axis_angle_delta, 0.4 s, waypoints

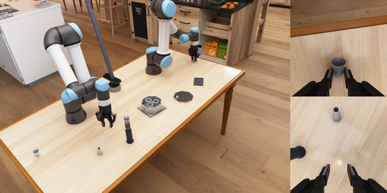R 386 -377 92, 7 -13 -99, -89 -47 -1, 43. L 253 781 36, 1 1 -100, 99 -14 1, 27. Camera 1403 -985 1093, -59 56 -58, 72 69 -8

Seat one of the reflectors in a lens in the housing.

right position: 6.0 -12.5 -0.9; rotation: 0.83 0.48 0.29 7.2; gripper: 4.5
left position: 0.0 0.0 0.0; gripper: 1.7
